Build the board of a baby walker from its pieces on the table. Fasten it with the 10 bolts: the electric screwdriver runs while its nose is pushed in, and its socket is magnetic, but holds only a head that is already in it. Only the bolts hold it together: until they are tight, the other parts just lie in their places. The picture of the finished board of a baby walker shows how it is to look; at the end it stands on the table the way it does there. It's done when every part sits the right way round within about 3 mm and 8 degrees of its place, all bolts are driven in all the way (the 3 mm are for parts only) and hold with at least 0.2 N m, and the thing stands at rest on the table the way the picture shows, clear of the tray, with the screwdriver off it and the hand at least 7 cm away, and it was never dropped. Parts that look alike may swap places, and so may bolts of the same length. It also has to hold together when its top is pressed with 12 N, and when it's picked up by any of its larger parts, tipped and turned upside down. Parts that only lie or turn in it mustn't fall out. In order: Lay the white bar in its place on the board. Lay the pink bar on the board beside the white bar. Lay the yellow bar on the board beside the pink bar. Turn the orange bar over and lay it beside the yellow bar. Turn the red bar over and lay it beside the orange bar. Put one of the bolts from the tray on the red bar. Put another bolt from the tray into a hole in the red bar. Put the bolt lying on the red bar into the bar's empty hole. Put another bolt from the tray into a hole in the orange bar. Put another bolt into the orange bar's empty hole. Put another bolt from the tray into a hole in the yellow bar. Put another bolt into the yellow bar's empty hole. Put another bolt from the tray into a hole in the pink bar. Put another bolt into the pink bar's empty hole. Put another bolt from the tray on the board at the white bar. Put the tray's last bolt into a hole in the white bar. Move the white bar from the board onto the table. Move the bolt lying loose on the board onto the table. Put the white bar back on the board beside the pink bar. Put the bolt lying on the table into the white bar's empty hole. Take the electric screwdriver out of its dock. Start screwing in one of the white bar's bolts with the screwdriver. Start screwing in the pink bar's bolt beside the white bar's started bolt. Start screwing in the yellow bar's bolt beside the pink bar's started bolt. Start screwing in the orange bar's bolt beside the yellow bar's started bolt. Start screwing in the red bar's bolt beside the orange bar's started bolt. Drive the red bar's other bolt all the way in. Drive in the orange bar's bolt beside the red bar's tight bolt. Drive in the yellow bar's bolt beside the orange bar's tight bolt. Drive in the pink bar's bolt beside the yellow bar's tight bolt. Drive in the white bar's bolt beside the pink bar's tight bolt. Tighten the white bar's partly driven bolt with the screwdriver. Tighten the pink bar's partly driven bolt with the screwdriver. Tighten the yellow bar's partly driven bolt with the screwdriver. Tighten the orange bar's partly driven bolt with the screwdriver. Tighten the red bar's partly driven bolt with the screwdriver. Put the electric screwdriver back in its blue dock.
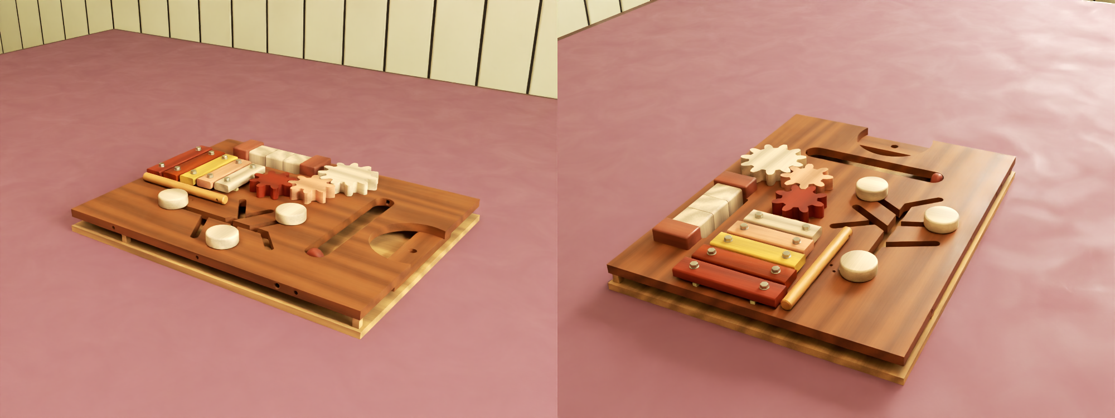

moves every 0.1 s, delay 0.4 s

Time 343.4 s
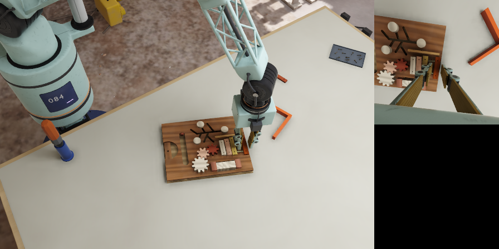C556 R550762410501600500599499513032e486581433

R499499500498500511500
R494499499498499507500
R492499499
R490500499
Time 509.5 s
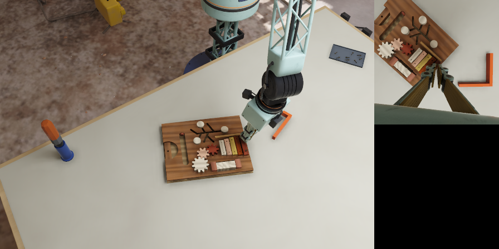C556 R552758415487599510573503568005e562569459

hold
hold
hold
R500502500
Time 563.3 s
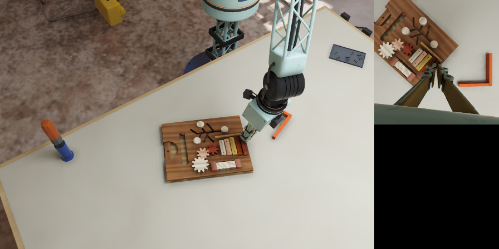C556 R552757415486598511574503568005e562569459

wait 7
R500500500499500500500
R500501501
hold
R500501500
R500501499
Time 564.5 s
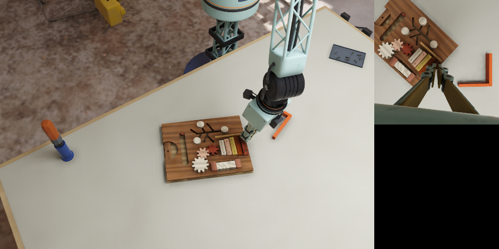C556 R552758415486598511574503568005e562570459

hold
hold
hold
hold
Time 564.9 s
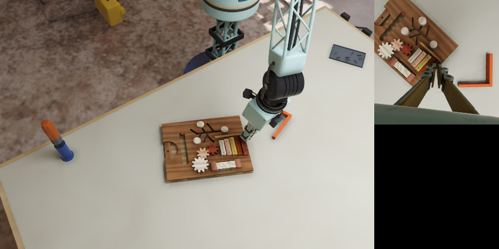C556 R552758415486598510574503568005e562569459

hold
hold
hold
hold
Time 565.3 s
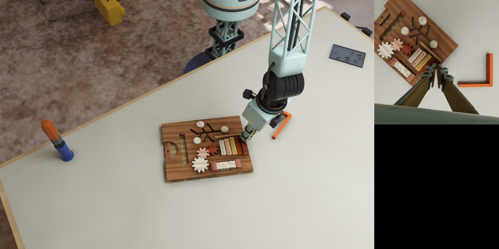C556 R552758415486598510574503568005e562570459

hold
hold
R500501500
hold
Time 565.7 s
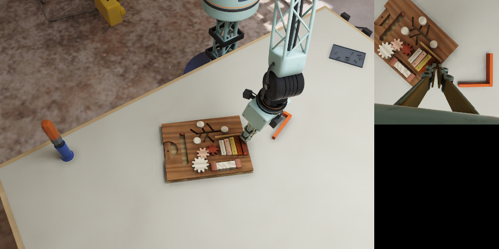C556 R552758415486598510574503568005e562570459

hold
R500500500
hold
R500501500
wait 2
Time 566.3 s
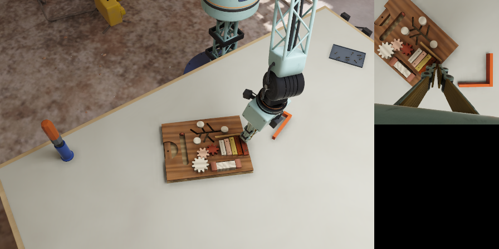C556 R552758415486598511574503568005e562570459

R500500500
hold
hold
hold
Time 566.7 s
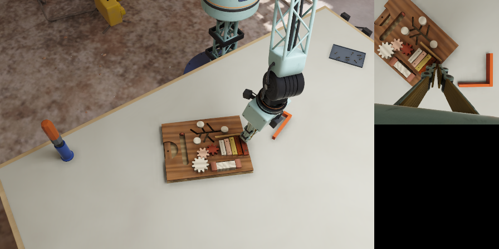C556 R552758415486598510574503568005e562570458

hold
hold
hold
hold
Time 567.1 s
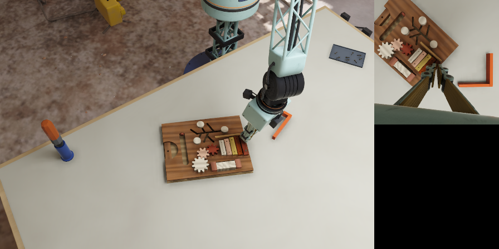C556 R552758415486598510574503568005e562570459

hold
hold
R500501500
hold
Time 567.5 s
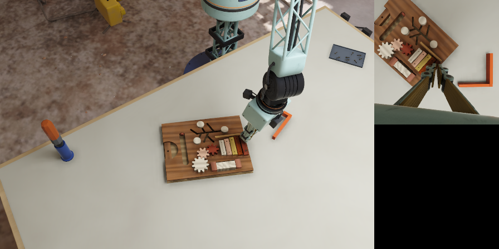C556 R552758415486598510574503568005e562570459

hold
R500500500
hold
hold
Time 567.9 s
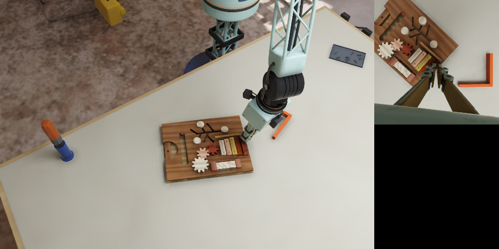C556 R552758415486598510574503568005e562570459

R500501500
hold
hold
R500500500
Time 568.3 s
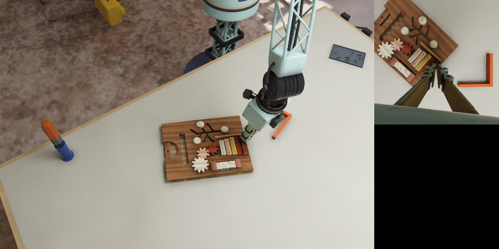C556 R552758415486598510574503568005e562570459

hold
hold
R500501500
hold
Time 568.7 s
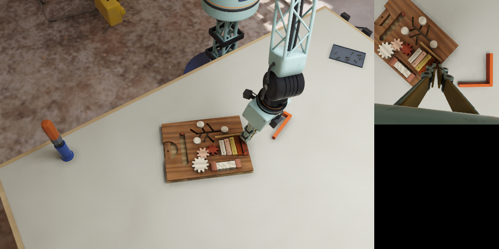C556 R552758415486598511574503568005e562570458

hold
R500500500
hold
R500501500
hold
